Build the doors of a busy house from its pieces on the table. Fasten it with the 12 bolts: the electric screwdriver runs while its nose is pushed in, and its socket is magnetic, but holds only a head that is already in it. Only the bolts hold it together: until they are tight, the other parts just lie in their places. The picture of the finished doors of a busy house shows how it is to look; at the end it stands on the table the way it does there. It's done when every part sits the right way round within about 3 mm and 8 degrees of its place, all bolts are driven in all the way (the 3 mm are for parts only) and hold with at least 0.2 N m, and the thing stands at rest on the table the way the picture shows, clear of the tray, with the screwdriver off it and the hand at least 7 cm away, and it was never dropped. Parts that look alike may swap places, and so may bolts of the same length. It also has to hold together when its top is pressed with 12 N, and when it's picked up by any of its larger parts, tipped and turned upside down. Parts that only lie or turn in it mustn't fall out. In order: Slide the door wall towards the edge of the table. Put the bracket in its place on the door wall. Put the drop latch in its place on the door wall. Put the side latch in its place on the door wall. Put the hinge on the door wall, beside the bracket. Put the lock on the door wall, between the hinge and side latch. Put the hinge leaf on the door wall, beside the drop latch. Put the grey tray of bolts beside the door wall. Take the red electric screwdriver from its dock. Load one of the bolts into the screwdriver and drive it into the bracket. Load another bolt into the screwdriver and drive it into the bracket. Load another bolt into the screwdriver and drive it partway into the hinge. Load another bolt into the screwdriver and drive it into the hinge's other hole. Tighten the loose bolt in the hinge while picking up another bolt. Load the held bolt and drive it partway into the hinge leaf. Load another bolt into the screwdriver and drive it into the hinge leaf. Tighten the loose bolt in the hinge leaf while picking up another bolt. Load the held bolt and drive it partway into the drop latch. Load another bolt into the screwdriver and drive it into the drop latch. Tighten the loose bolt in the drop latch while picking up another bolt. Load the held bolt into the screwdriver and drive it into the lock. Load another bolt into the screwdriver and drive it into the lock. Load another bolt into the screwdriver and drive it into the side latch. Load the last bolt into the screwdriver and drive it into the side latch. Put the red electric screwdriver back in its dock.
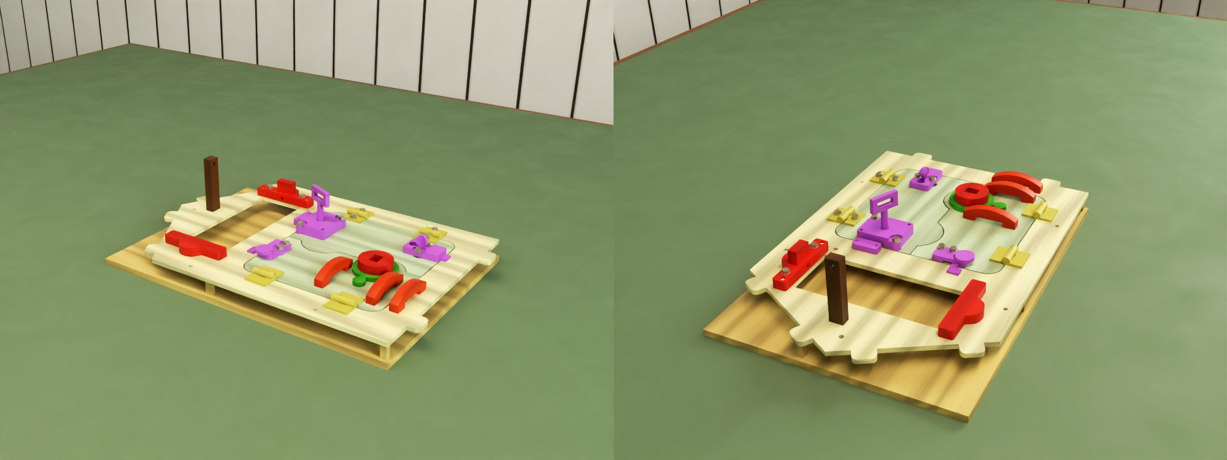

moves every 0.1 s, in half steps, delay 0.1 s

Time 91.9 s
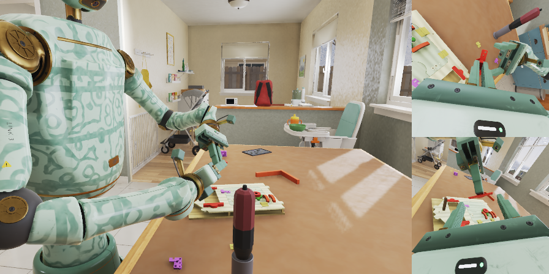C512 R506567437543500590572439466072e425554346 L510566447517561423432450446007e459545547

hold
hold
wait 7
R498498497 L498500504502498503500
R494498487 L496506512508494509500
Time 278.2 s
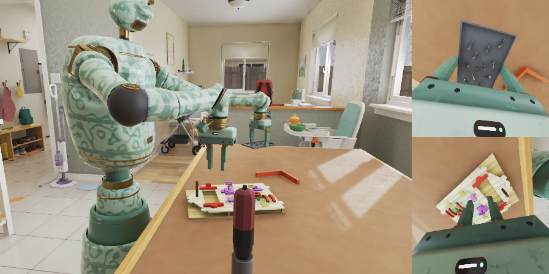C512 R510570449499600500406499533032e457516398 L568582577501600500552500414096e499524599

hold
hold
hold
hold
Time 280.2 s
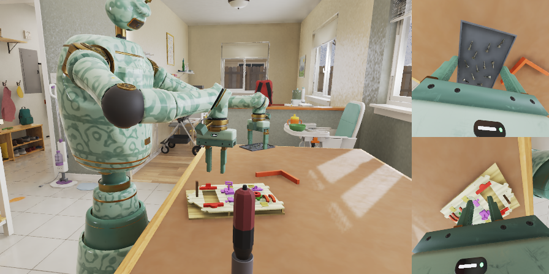C512 R509570446499600500406499533032e457516396 L564582570501600500552499414096e497526599

L458494444
L454492439
L452494439
L450492437498502501500
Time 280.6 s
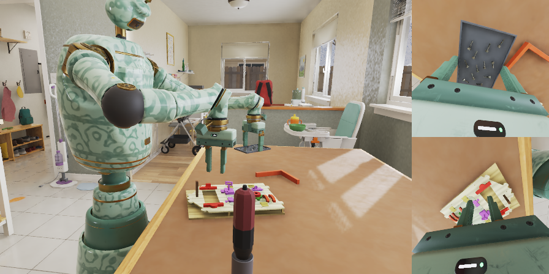C512 R509570446499600500406499533032e457516396 L556582559501600500551500414096e495529599

L450492437
L453494437
L453496437501502502500
L453496437
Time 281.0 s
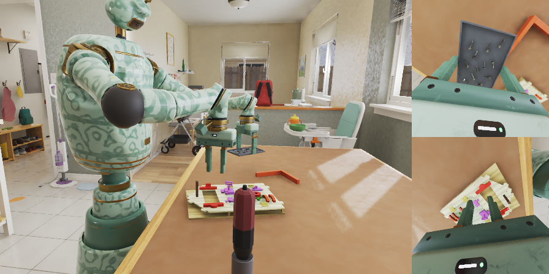C512 R509570446499600500406499533032e457516396 L546582547501600500551499414096e495531598

L453494440500502500500
L452496443
L453500445
L457508447
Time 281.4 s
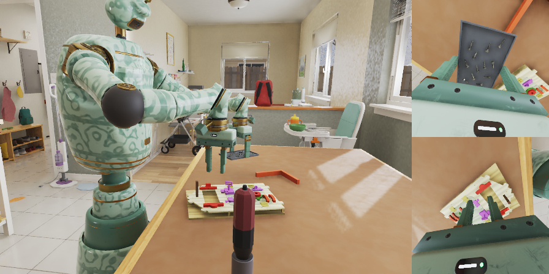C512 R509570446499600500406499533032e457516396 L537582534500600500550500413096e495533593

L463518452
L469528461500502500500
L474536469
L479540476
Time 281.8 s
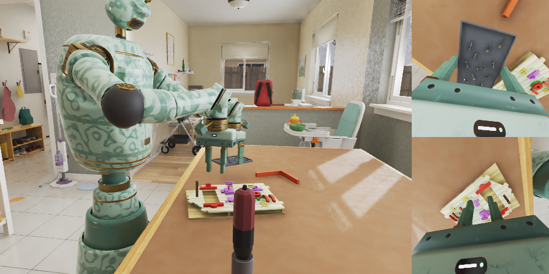C512 R509570446499600500406499533032e457516396 L529587525500600500549500413096e494536588

L485544481
L489544488
L493538493
L495528496
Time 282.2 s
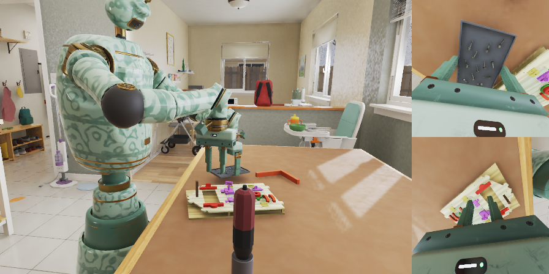C512 R509570446499600500406499533032e457516396 L526597520500600500549500413096e491541584

L496518498
L497510499
L498504501
hold
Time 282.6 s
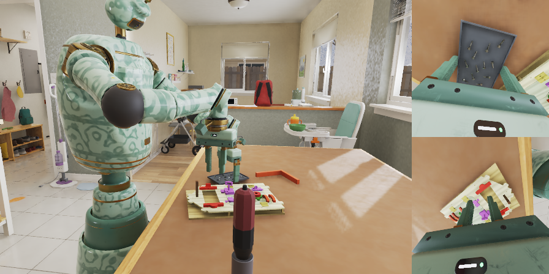C512 R509570446499600500406499533032e457516396 L525603520500600500549500413096e489543582

hold
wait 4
L497496499
L497500499
L497502499
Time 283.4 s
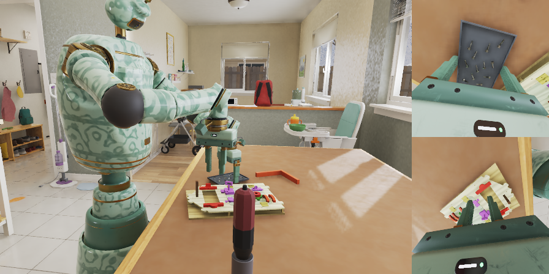C512 R509570446499600500406499533032e457516396 L525604520500600500549500413096e489543582

L499502498
L499502498498500501500
L498494501500500500500
L498492501
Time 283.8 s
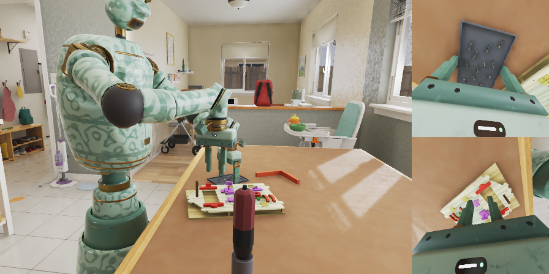C512 R509570446499600500406499533032e457516396 L525605519500600500549499413096e488544582

hold
hold
hold
hold
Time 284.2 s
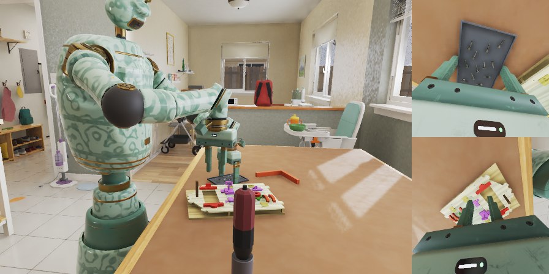C512 R509570446499600500406499533032e457516396 L525605520500600500549500413096e489544582

hold
L499498498500500500514
L499498498498500501512
hold
hold
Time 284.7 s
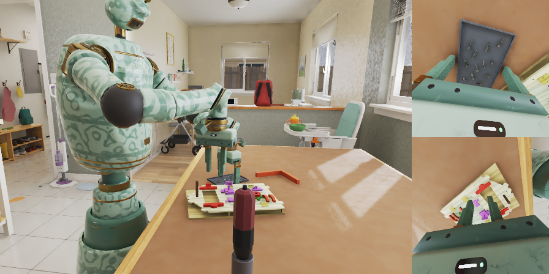C512 R509570446499600500406499533032e457516396 L525605519500600499549500413108e489544582

hold
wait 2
L498494501
L498486501
L498466501
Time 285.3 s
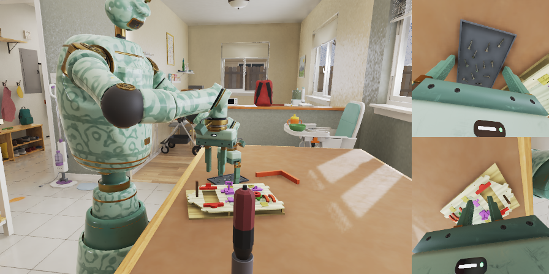C512 R509570446499600500406499533032e457516396 L525604519500600500549500413108e489543582

L498444501
L500422500
L502412499
L502420499
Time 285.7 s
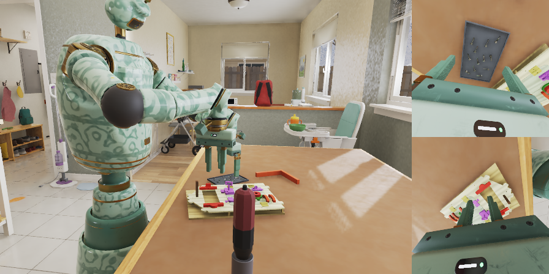C512 R509570446499600500406499533032e457516396 L525592519500600499549499413108e493538585

L500442500
L498468501
hold
hold
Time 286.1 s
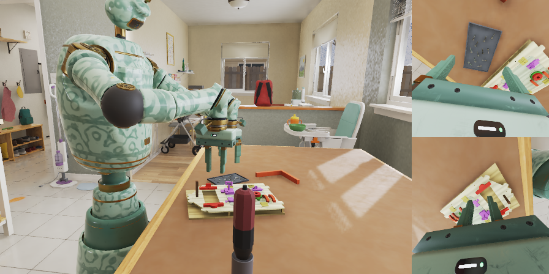C512 R509570446499600500406499533032e457516396 L525582520500600500549500413108e496534586

hold
L499498498
hold
hold
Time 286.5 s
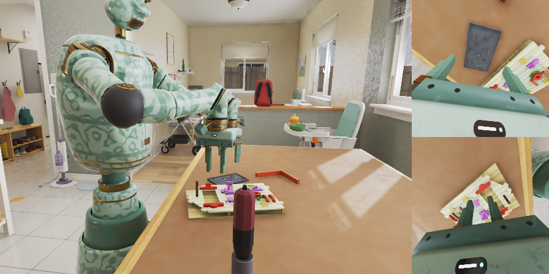C512 R509570446499600500406499533032e457516396 L525582519500600500549500413108e496534585

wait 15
R500496500
R499484498
R498466494
R499438488
R501414480
